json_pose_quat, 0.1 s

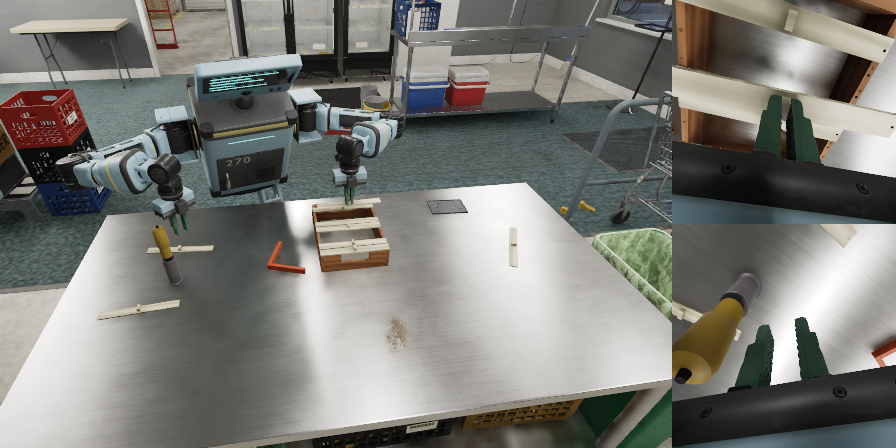R 421 -300 943, 1 -1 -100, -50 86 -1, 22. L 439 268 912, 0 0 -100, 21 98 0, 7. Base. Camera 1502 -240 1681, -74 32 -60, 40 92 0
{"right": {"position": [0.421, -0.300, 0.943], "rotation": [0.003, -0.260, 0.966, -0.005], "gripper": 0.022}, "left": {"position": [0.439, 0.268, 0.912], "rotation": [0.001, 0.107, 0.994, 0.002], "gripper": 0.007}, "base": [0.000, 0.000, 0.000]}

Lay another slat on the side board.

{"right": {"position": [0.421, -0.300, 0.942], "rotation": [0.002, -0.260, 0.966, -0.005]}, "left": {"position": [0.435, 0.259, 0.879], "rotation": [0.000, 0.128, 0.992, -0.002], "gripper": 0.000}}
